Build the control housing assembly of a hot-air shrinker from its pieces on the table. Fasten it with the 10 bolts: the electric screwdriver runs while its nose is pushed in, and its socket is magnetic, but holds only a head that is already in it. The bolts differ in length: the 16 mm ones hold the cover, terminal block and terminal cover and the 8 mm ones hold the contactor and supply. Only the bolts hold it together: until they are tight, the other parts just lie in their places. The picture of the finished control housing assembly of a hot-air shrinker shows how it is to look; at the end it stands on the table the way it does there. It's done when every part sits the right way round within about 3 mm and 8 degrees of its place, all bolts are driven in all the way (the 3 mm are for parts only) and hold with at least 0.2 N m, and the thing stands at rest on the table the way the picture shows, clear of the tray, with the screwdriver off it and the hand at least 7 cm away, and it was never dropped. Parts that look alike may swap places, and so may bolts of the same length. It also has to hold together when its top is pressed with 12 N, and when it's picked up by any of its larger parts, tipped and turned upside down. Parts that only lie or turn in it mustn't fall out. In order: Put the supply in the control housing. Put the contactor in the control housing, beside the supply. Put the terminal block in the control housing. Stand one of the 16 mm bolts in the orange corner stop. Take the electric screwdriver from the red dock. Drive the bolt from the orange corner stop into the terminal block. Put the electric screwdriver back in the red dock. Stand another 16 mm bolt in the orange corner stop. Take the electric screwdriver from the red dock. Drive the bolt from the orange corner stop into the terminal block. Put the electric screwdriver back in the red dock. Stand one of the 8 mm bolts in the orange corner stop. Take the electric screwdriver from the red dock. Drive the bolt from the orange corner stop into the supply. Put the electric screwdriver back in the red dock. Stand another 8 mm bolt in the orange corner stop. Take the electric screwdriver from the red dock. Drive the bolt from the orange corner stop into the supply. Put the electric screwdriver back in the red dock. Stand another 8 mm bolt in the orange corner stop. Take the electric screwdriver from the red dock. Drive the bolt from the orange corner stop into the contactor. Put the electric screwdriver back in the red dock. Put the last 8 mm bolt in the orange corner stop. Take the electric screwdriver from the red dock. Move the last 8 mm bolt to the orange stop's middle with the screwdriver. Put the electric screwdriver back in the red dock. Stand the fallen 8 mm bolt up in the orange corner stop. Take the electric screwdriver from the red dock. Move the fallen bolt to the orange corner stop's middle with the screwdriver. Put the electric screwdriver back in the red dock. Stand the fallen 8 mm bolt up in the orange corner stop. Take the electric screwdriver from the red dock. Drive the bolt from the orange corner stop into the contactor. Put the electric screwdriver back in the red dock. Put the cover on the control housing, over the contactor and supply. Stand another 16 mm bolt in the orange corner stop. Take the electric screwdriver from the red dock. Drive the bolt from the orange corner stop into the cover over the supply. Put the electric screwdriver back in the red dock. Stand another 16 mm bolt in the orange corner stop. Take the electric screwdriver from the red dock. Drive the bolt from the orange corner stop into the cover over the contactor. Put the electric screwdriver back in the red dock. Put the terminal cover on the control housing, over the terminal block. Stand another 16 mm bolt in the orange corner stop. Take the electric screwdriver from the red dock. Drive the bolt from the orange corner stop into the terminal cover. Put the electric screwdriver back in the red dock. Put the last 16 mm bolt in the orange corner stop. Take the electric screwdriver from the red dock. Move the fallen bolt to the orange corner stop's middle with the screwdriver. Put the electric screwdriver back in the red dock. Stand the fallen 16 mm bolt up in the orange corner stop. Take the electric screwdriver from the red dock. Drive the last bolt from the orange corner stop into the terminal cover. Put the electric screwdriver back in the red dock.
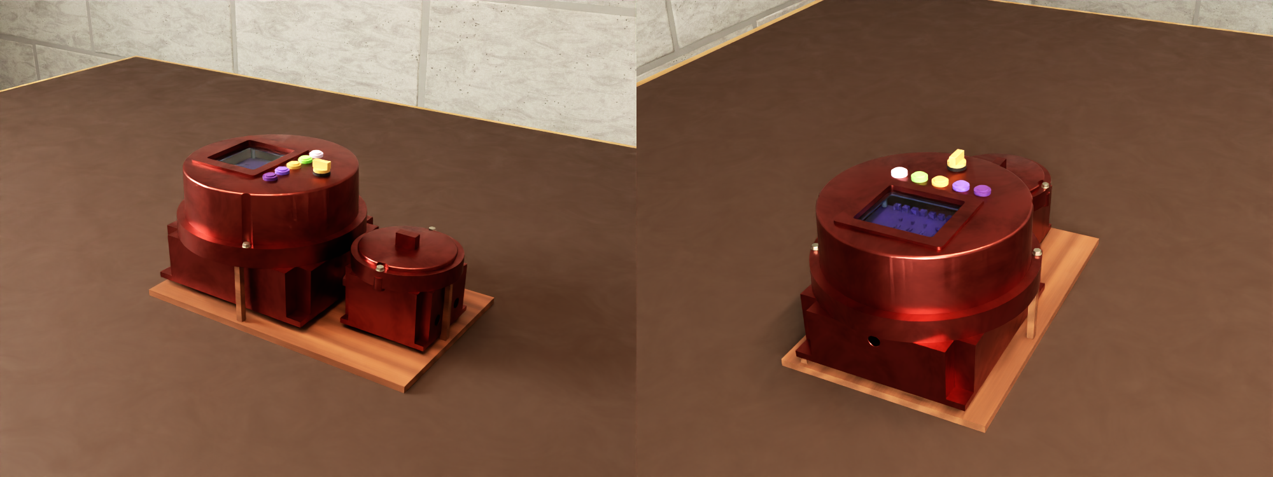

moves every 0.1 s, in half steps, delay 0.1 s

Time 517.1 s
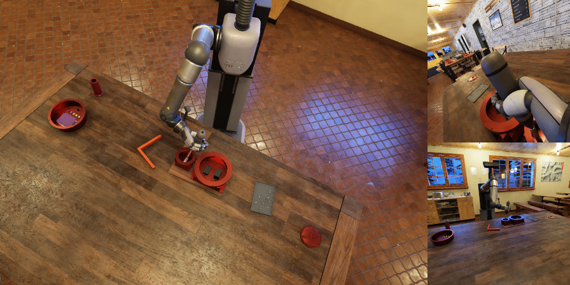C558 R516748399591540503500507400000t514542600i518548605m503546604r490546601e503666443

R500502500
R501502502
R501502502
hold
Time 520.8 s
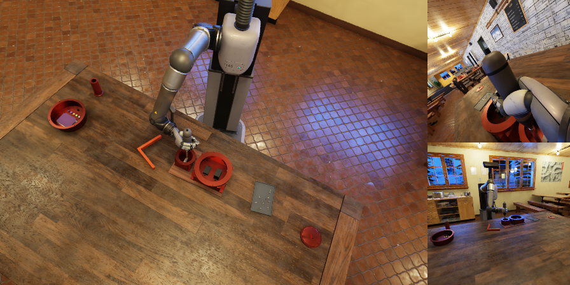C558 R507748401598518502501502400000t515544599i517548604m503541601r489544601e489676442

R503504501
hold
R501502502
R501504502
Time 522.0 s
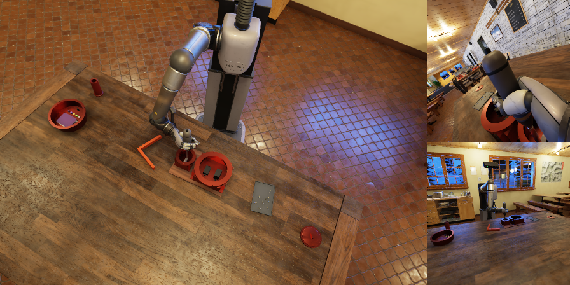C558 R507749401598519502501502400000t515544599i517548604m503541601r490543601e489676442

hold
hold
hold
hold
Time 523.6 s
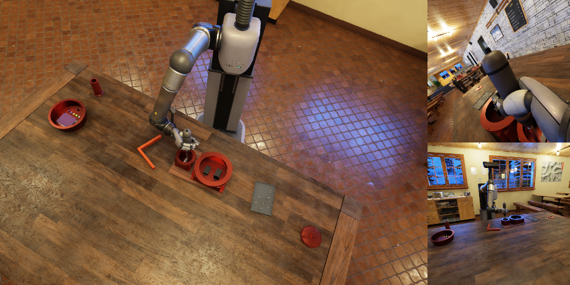C558 R507749401598519502501502400000t515544599i517548604m503541601r490544601e489677442

hold
Rt505517490
R501504502
hold
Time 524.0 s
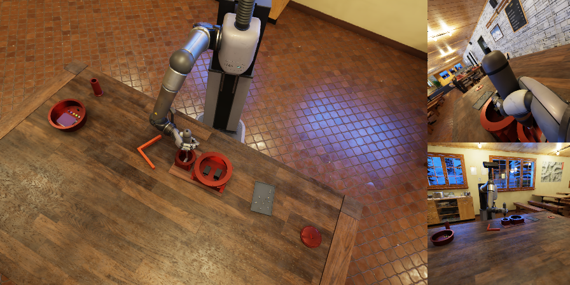C558 R507749401598519502501502400000t514545599i517548604m503541601r490544601e489677442

Rr500500501
hold
Rr500499500
R503506501r500497499
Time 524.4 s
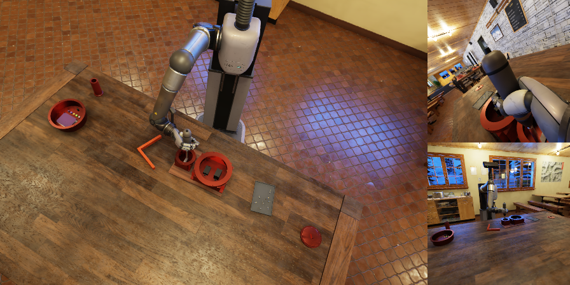C558 R507750401598519502501502400000t514544599i517548604m503541601r490545603e489677442

hold
hold
R501504502
hold
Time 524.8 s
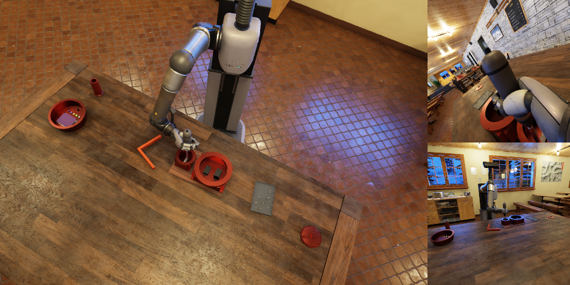C558 R507750401598519502502502400000t514544599i517548604m503541601r490544602e489677442

hold
hold
hold
hold
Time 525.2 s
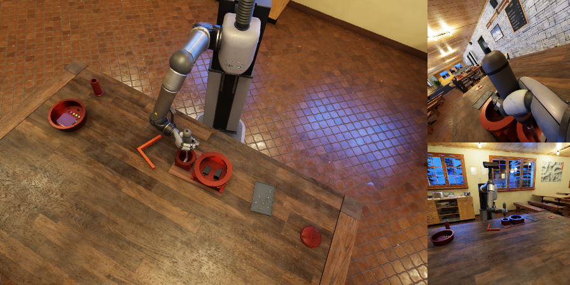C558 R507750401598519502502502400000t514544599i517548604m503541601r490544602e489677442

hold
R503506501
hold
R501504502
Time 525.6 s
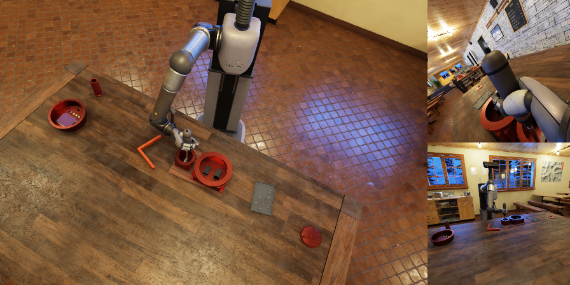C558 R507750401598519502502502400000t514544599i517548604m503541601r490544602e489678442

hold
R501504502
hold
hold
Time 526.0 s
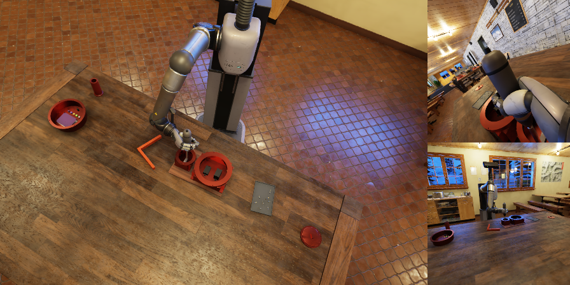C558 R507750401598519502502502400000t514544599i517548604m503541601r490544602e489678442

Rt504517490
hold
hold
hold
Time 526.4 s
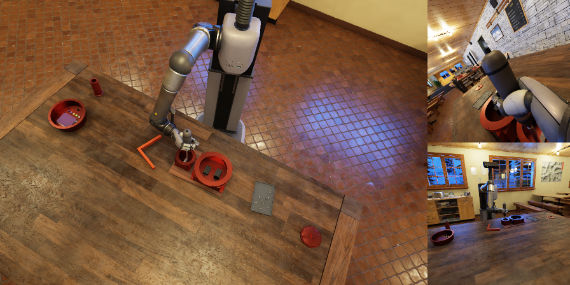C558 R507750401598519502502502400000t514544599i517548604m503541601r490544602e489678442

R503506501
hold
R501504502
hold
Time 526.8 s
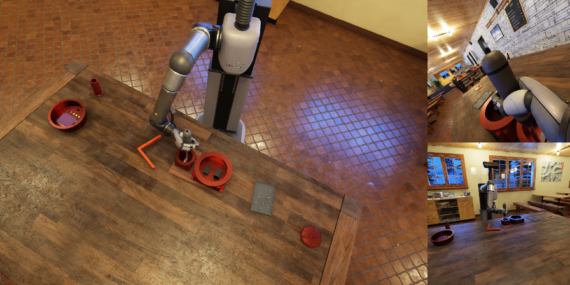C558 R507750401598519502502502400000t514544599i517548604m503541601r490544602e489678442

hold
R503504501
hold
hold
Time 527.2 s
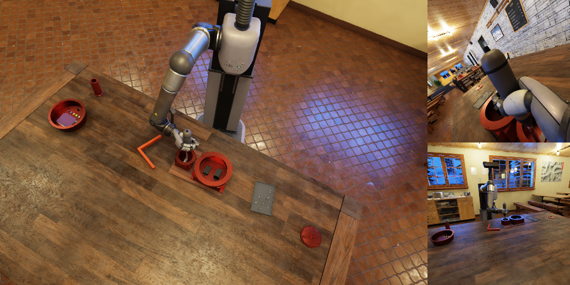C558 R507751401598519502502502400000t514544599i517548604m503541601r490544602e489678442

R501504502t505516491
hold
hold
R501504502
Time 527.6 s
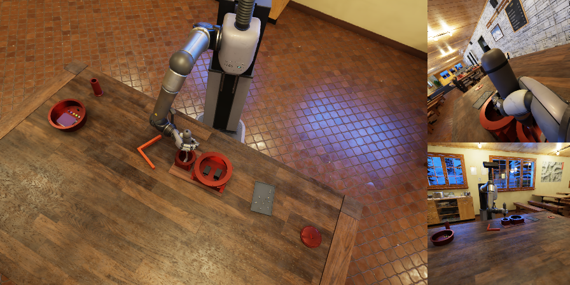C558 R507751401598519502502502400000t514544599i517548604m503541601r490544602e489678442

hold
hold
Rr500499500
hold
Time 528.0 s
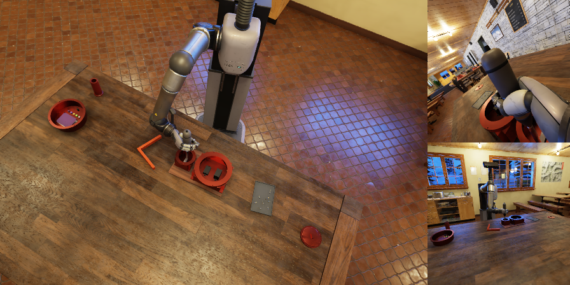C558 R507751401598519502502502400000t514544599i517548604m503541601r490544602e489678442

Re449496520
hold
hold
hold
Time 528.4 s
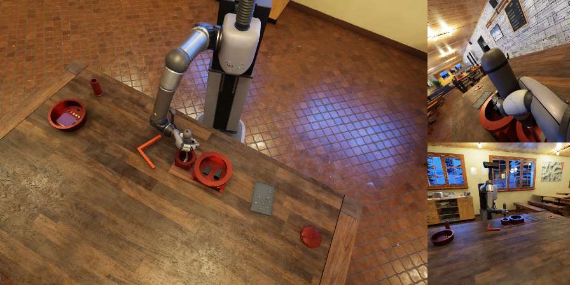C558 R507751401598519502501502400000t514544599i517548604m503541601r489544603e483677444

hold
hold
hold
hold
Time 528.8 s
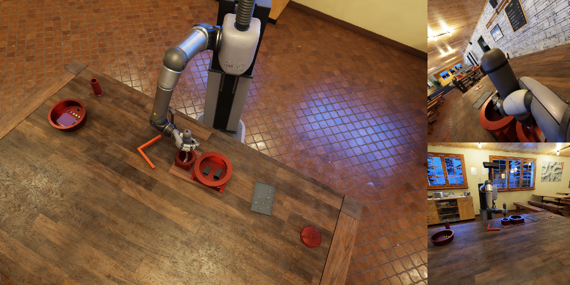C558 R507751401598519502501502400000t514544599i517548604m503541601r489544603e483677444

hold
hold
hold
hold
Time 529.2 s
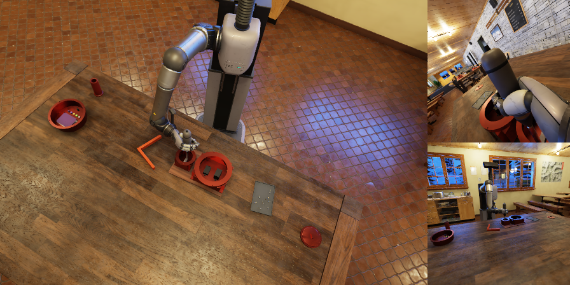C558 R507751401598519502501502400000t514544599i517548604m503541601r489544603e483677444

hold
hold
hold
hold
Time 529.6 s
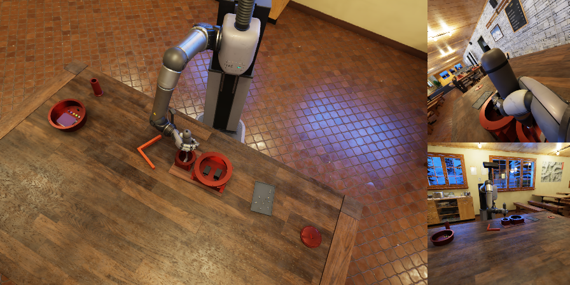C558 R507751401598519502501502400000t514544599i517548604m503541601r489544603e483677444

hold
hold
hold
hold
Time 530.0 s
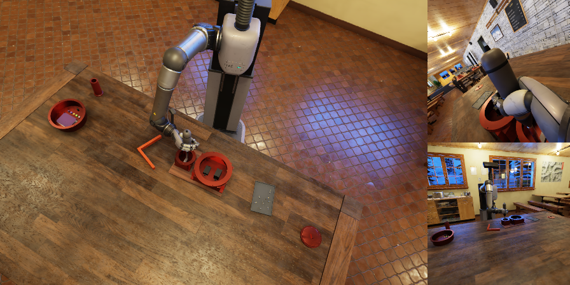C558 R507751401598519502501502400000t514544599i517548604m503541601r489544603e483677444

hold
hold
Ri499479489
hold
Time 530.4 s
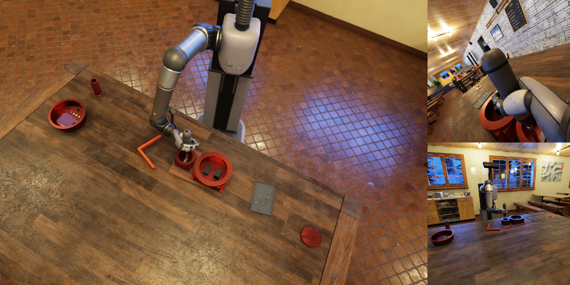C558 R507751401598519502501502400000t514544599i517548604m503541601r489544603e483677444

hold
hold
Rr500498499
hold
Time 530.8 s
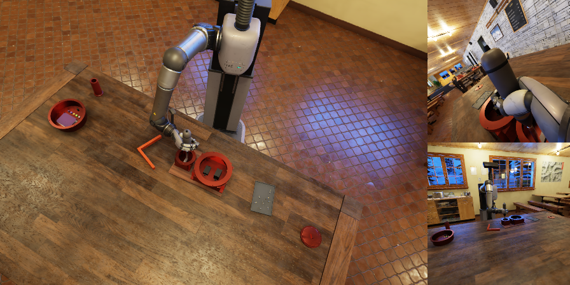C558 R507751401598519502501502400000t514544599i519547604m503541601r489544603e483677444

hold
hold
hold
hold
